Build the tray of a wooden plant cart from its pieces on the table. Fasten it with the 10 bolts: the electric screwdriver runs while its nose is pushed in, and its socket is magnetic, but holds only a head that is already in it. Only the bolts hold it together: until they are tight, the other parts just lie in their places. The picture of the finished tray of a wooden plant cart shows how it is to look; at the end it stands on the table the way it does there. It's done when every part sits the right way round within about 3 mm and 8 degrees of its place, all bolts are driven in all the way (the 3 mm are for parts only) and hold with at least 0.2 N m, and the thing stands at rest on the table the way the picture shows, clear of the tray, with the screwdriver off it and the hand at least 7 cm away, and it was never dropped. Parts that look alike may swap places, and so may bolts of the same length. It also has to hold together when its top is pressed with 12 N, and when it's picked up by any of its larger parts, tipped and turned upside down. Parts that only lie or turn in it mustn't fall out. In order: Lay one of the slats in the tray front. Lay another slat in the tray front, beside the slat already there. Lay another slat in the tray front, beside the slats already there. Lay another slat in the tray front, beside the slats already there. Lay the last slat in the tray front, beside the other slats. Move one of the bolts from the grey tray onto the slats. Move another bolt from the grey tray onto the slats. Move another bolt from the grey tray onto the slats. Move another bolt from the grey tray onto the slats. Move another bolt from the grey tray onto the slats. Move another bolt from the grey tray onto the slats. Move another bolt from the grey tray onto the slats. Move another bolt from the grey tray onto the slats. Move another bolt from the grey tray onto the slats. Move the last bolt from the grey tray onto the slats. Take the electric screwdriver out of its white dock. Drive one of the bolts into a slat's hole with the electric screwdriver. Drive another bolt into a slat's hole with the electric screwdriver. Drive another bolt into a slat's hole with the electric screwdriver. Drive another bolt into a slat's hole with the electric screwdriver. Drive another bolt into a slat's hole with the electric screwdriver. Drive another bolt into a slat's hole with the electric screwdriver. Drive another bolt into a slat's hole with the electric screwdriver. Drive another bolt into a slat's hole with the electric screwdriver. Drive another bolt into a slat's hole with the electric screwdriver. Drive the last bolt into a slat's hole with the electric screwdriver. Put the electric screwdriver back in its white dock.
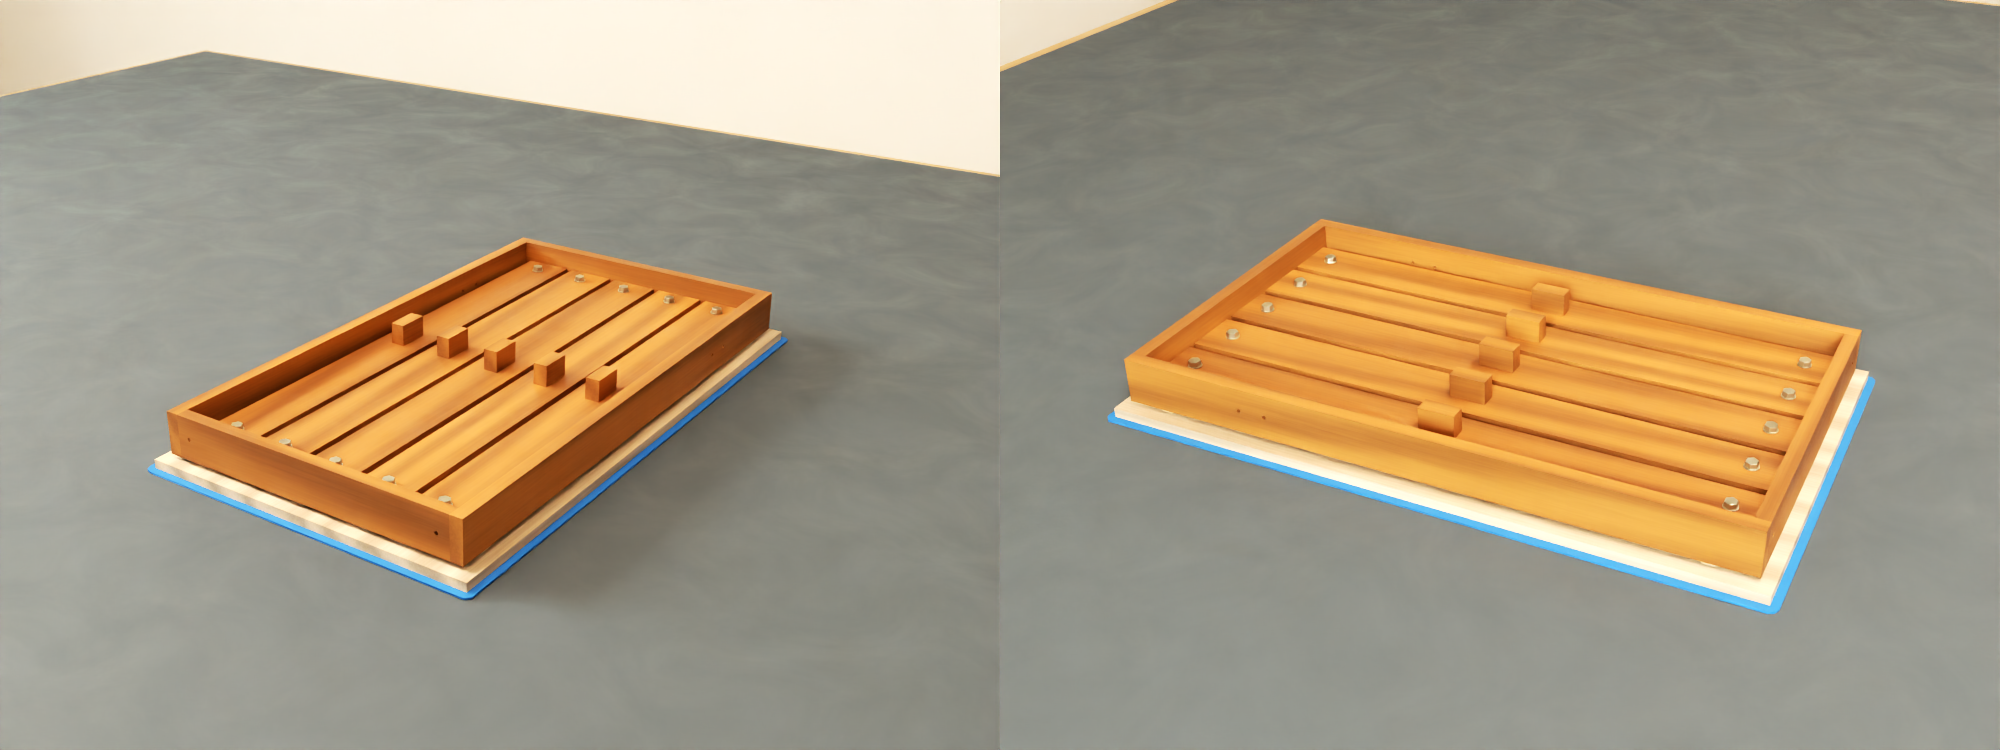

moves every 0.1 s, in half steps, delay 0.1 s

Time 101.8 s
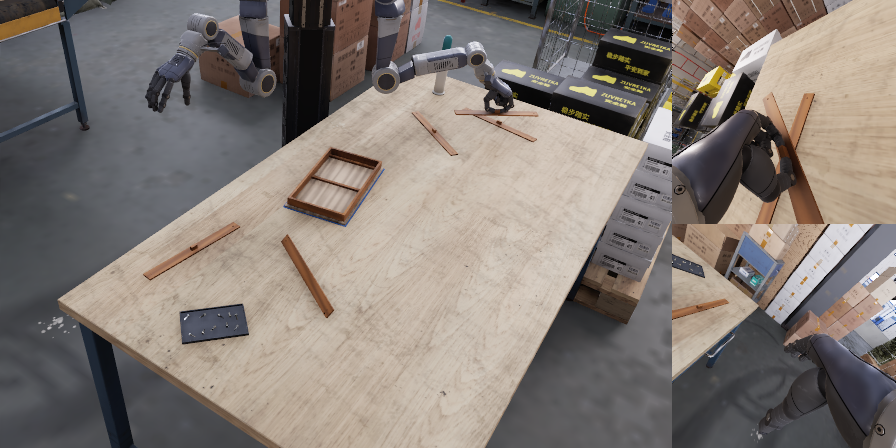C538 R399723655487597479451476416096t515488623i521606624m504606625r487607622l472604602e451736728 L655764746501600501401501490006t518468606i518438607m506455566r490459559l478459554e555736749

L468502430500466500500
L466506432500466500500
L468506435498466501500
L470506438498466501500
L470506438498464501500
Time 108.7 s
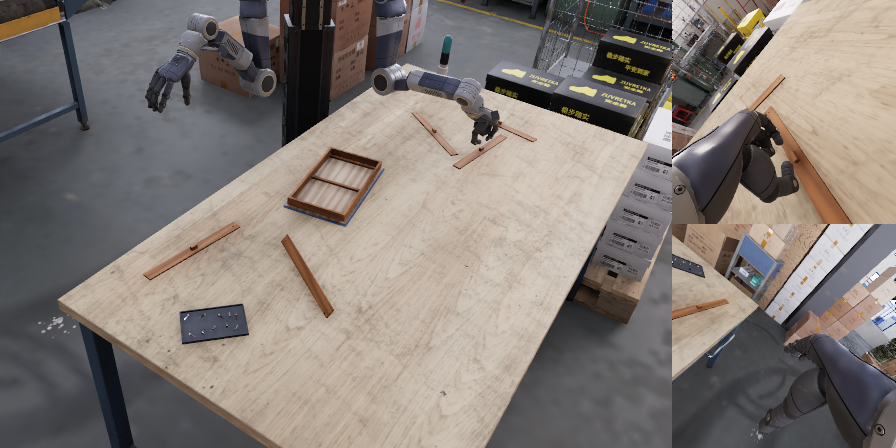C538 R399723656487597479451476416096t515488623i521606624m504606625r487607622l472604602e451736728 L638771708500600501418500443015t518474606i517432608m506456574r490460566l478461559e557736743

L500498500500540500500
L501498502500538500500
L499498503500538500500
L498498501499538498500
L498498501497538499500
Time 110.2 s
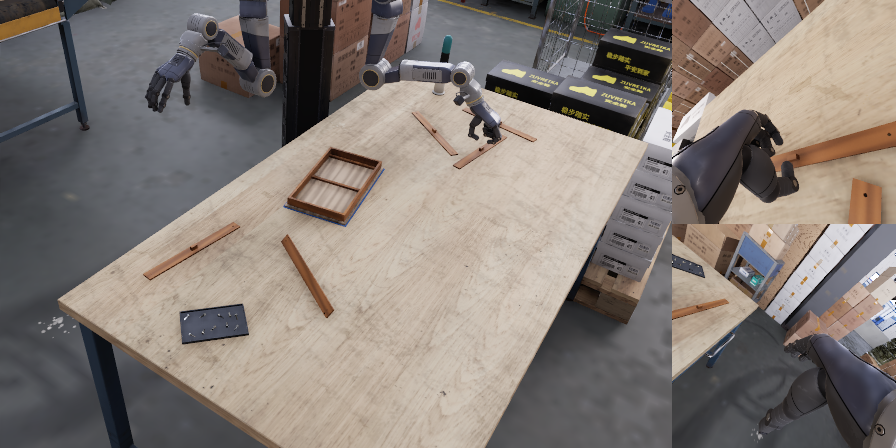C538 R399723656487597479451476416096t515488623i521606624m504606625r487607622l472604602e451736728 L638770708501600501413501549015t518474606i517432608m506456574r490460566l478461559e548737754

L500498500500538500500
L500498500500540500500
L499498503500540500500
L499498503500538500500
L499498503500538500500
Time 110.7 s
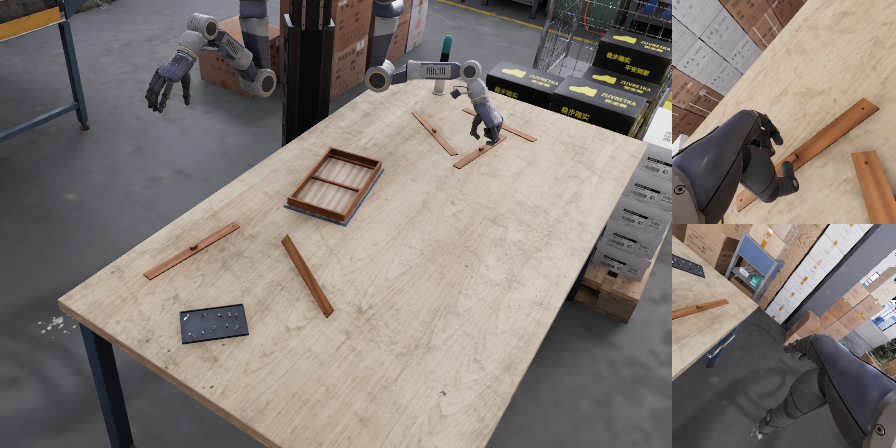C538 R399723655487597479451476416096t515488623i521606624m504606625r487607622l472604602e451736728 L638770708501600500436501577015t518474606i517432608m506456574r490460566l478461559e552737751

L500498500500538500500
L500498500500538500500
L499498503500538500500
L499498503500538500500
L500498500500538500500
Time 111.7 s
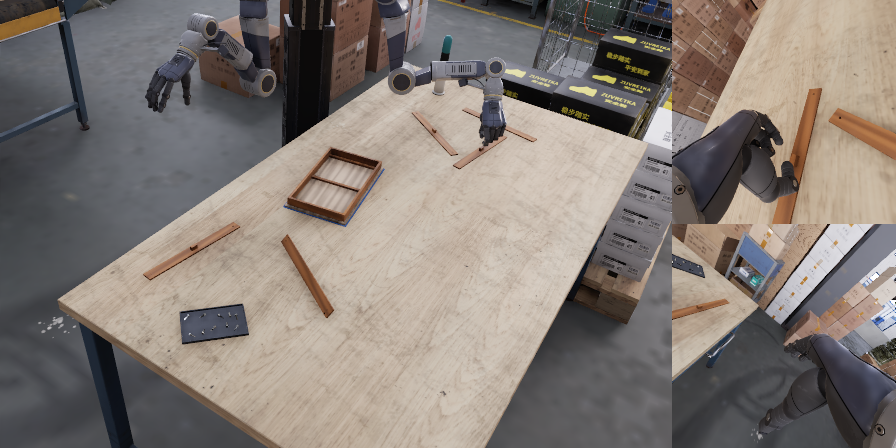C538 R399723655487597479451476416096t515488623i521606624m504606625r487607622l472604602e451736728 L638770708500600500504500600015t518474606i517432608m506456574r490460566l478461559e570733742

L500498500500538500500
L498498501500538500500
L498498501500538500500
L500498500500538500500
L500498500501538502500
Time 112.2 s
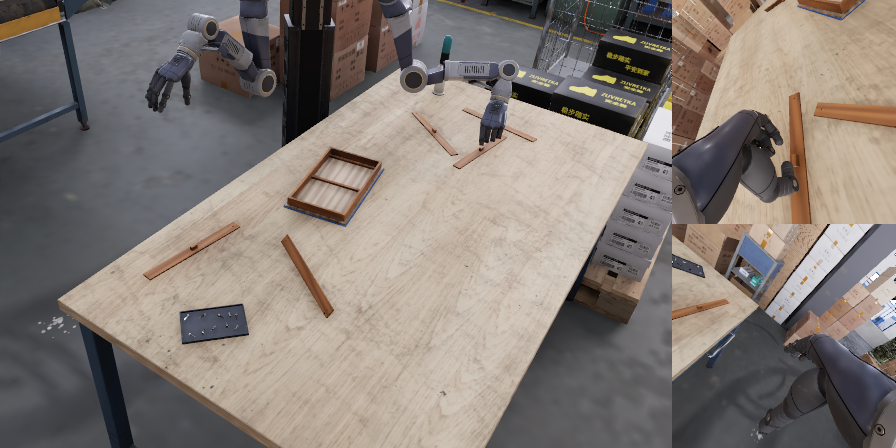C538 R399723656487597479451476416096t515488623i521606624m504606625r487607622l472604602e451736728 L639770707501600500540500592015t518474606i517432608m506456574r490460566l478461559e579730741

L498498501501534502500
L499498503500530500500
L499498503500524500500
L498496501500516500500
L498498501498508501500
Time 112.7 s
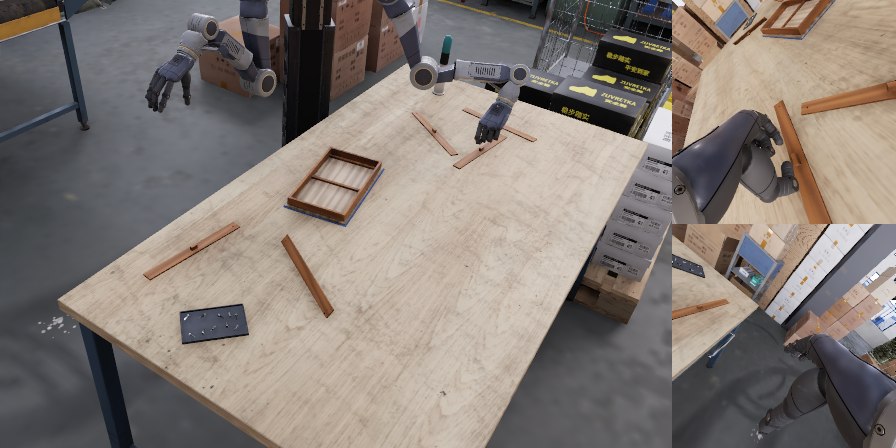C538 R399723656487597479451476416096t515488623i521606624m504606625r487607622l472604602e451736728 L639769707500600500566500575015t518474606i517432608m506456574r490460566l478461559e586726740

hold
L498498501500500500500
hold
hold
hold
hold
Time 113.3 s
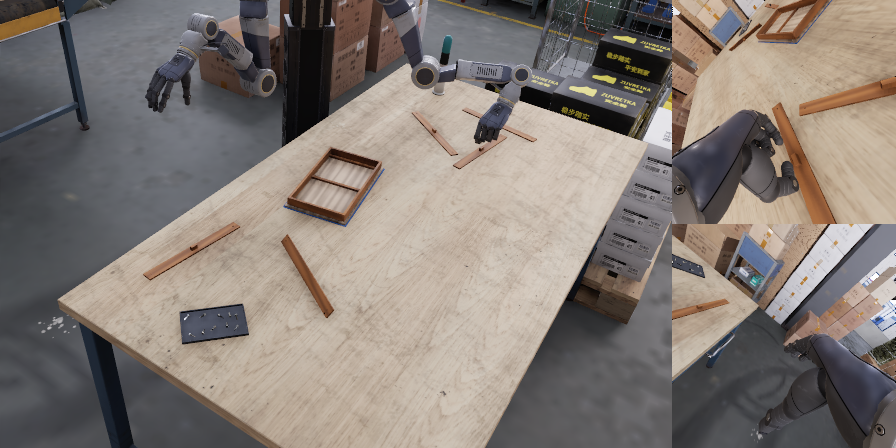C538 R399723656487597479451476416096t515488623i521606624m504606625r487607622l472604602e451736728 L639769707500600500568500573015t518474606i517432608m506456574r490460566l478461559e587725739

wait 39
L498502501
L498514501
L499528503
L501534502500498500500
L501534502
L499526503
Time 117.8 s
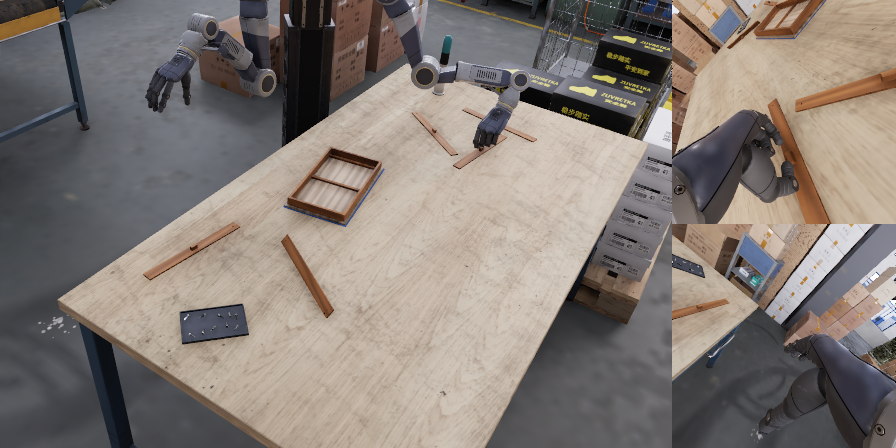C538 R399723656487597479451476416096t515488623i521606624m504606625r487607622l472604602e451736728 L639775707499600500568500573015t518474606i517432608m506456574r490460566l478461559e587726740

L498516501
L498508501
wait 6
Lt500499500i500501500
Lt500497499i501503499m500500498r500500498l501499498
Lm500500497r500500497l501500497
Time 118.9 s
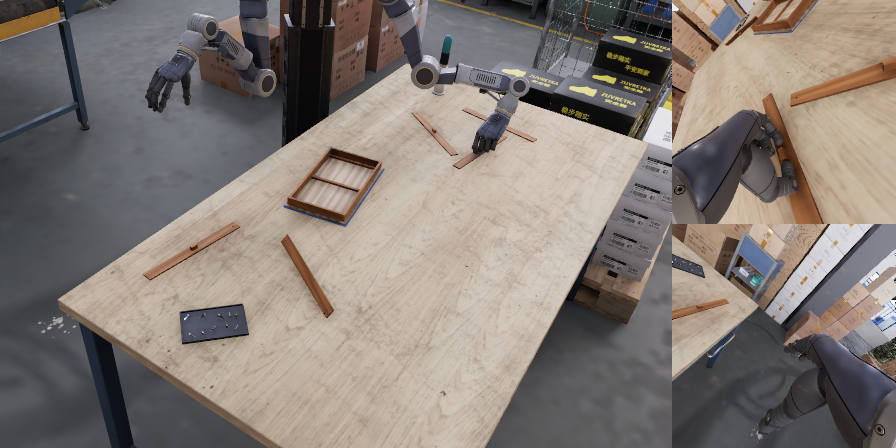C538 R399723656487597479451476416096t515488623i521606624m504606625r487607622l472604602e451736728 L639779707500600500568500573015t518474606i517432607m506456574r490460566l478461559e587726740

Lt500497499m500500497l501500497
Li500502500m500500497r500500497l500500498
Lm500500497r500500497l500499498
Lt500499500m500500497l500499498
Lt500498500i500502500m500500497r500499498
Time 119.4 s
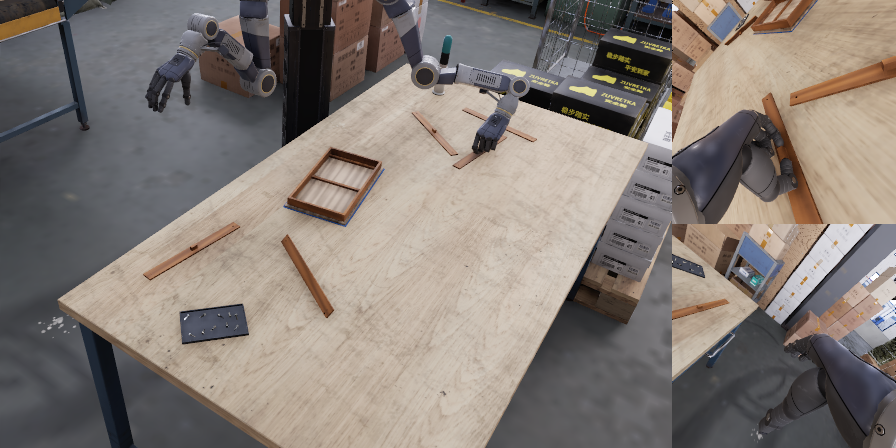C538 R399723656487597479451476416096t515488623i521606624m504606625r487607622l472604602e451736728 L639779707500600500568500573010t518470605i518436607m506456569r490460562l479460556e587726740

Ll500499499
Lt500497500i500502500r500499499
Lr500499499
hold
Lt500498500i500502500
L498498501
Lt500498499
Lt500497499i500502499
hold
Li500503499
hold
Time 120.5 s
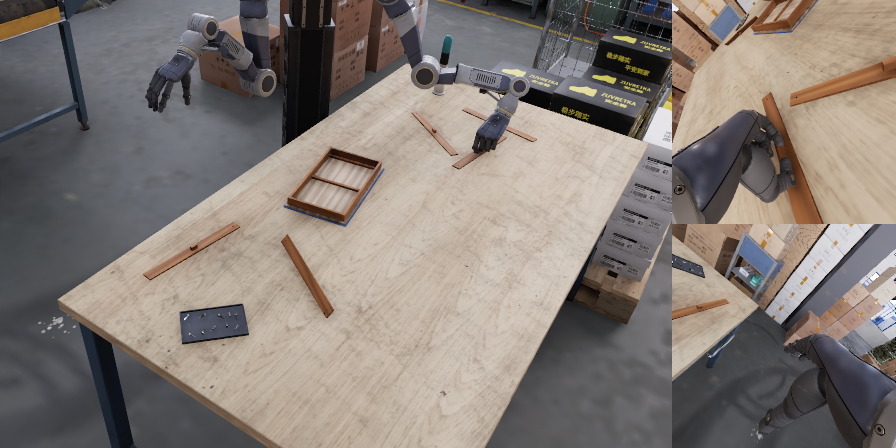C538 R399723656487597479451476416096t515488623i521606624m504606625r487607622l472604602e451736728 L639779707500600500568500573006t517468606i518438607m506456566r490458559l478459554e587726740

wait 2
L498494501
L498478501
L498460501
L497444499
L495438489500498500500
L489448460500496500500
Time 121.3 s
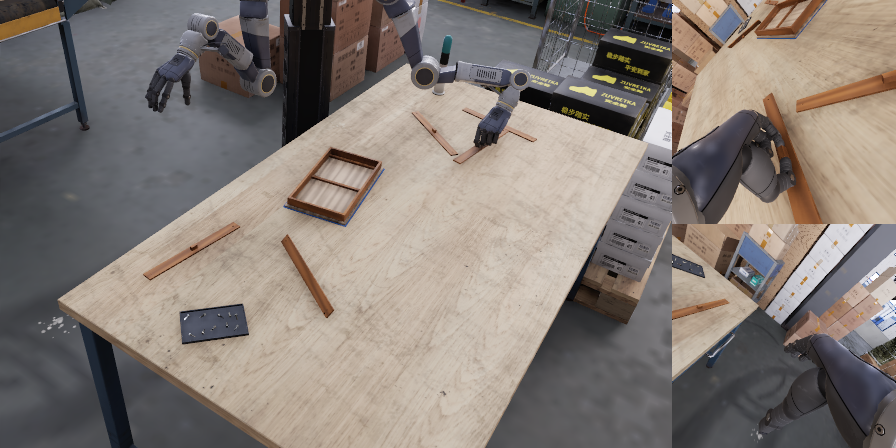C538 R399723656487597479451475416096t515488623i521606624m504606625r487607622l472604602e451736728 L639771707500600500568500573006t517468606i518438607m506456566r490458559l478459554e587726740

L482464434500496500500
L474476422500494500500
L469482420498494501500
L462486422498494501500
L458486422498494501500
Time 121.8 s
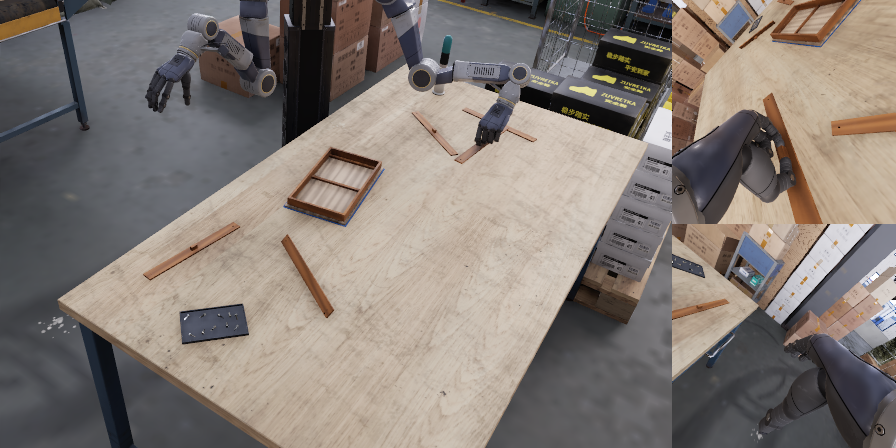C538 R399723655487597479451476416096t515488623i521606624m504606625r487607622l472604602e451736728 L633762690500600500564500576005t517468606i518438607m506456566r490458559l478459554e585725733

L452488424498492501500
L448488426497492499500
L444490431497494499500
L441492433498494501500
L439492437498494501500
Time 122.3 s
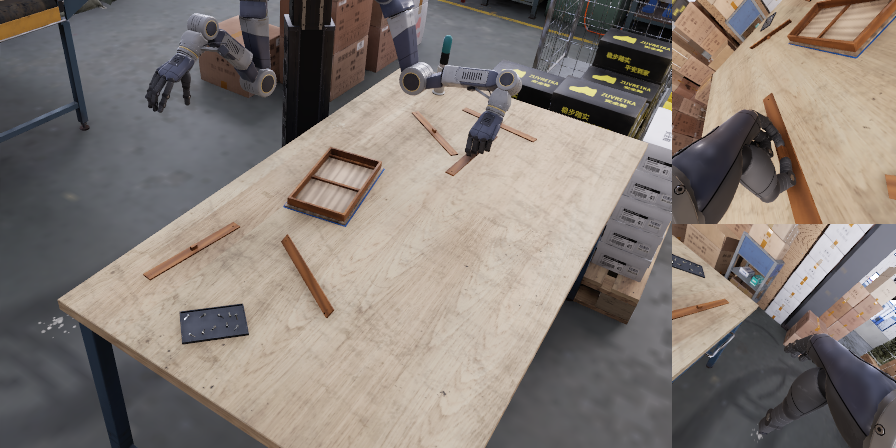C538 R399723655487597479451476416096t515488623i521606624m504606625r487607622l472604602e451736728 L620759669500600499559501580005t517468606i518438607m506456566r490458559l478459554e578726728

L434492440498494501500
L430494445498494501500
L426498450498494501500t501497499
L425500453497492499500
L422500455497492499500
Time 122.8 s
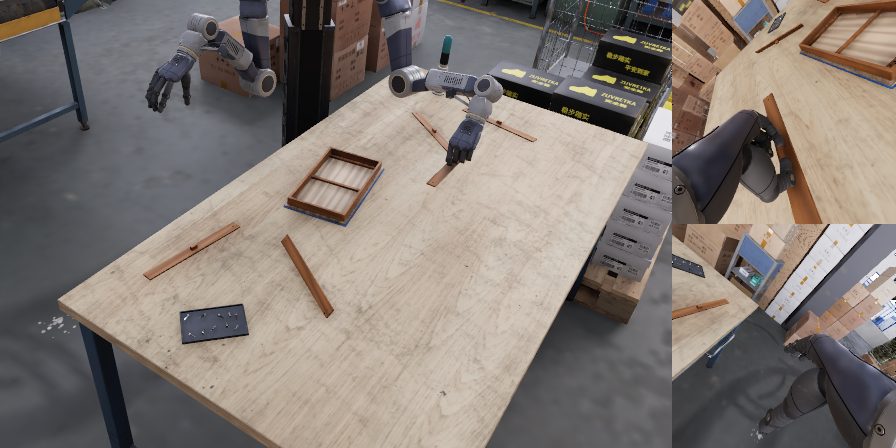C538 R399723655487597479451476416096t515488623i521606624m504606625r487607622l472604602e451736728 L602758652499600499555502584005t517468606i518438607m506456566r490458559l478459554e570728726

L419500459498494501500
L418502464498494501500
L416506468498494501500
L413506475498494501500
L413506479498494501500
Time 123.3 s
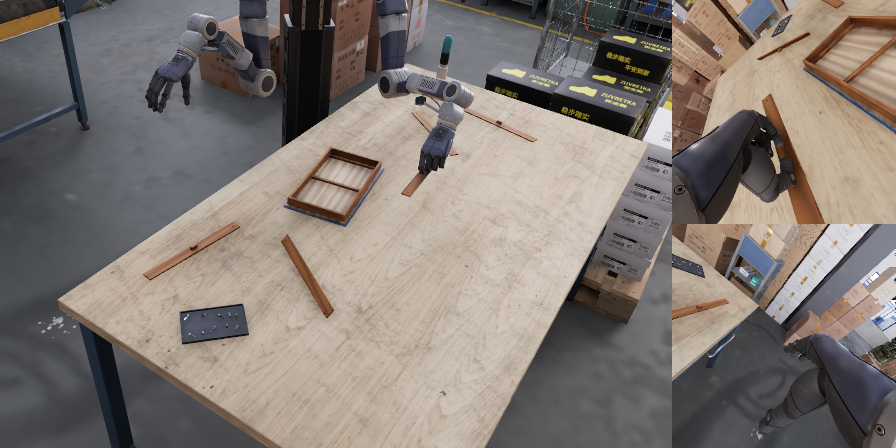C538 R399723655487597479451476416096t515488623i521606624m504606625r487607622l472604602e451736728 L580759641498600497549503587005t518468606i518438607m506456566r490458559l478459554e561731727

L412508485498494501500
L412510487498494501500
L410512493498494501500
L411512497500494500500
L412514503500492500500
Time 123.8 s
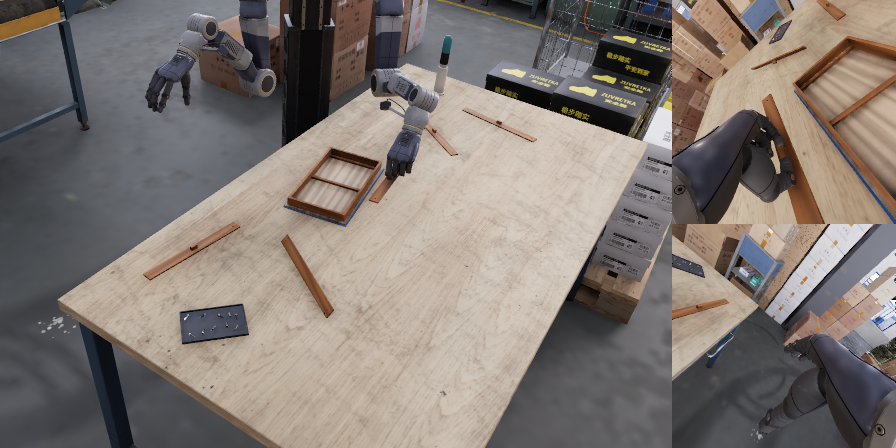C538 R399723655487597479451476416096t515488623i521606624m504606625r487607622l472604602e451736728 L555762636498600496544504590005t518467606i518438607m506456566r490458559l478459554e555733732

L417512507497494499500
L429512512498496501500
L449510509498496501500t500498499
L468506506
L484502505
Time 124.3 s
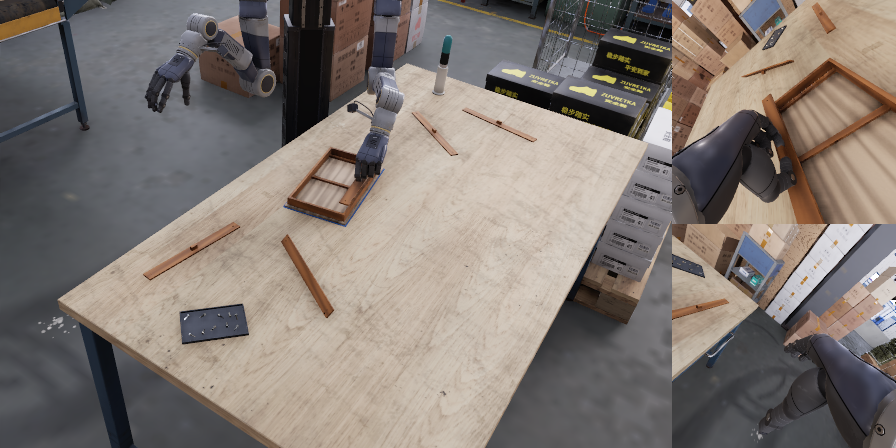C538 R398724656487597479451476416096t515488623i521606624m504606625r487607622l472604602e451736728 L535765638498600496539505592005t518468606i518438607m506456566r490458559l478459554e551735737

Lt500497499
L501498502
hold
hold
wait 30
L499502503
